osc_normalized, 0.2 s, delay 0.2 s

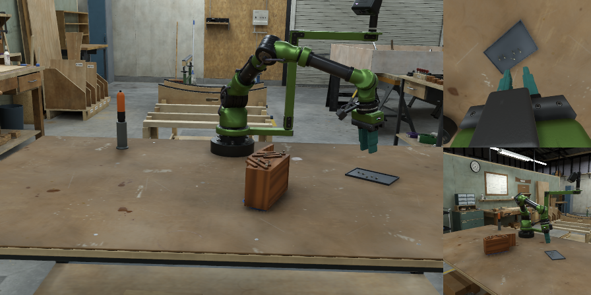R 304 428 111, -9 18 -98, 90 43 -1, 26. Camera 1688 -30 473, -97 -1 -26, -1 100 3

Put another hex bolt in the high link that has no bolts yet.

[-0.062, 0.071, -0.158, 0.001, -0.009, 0.279, 0.45]
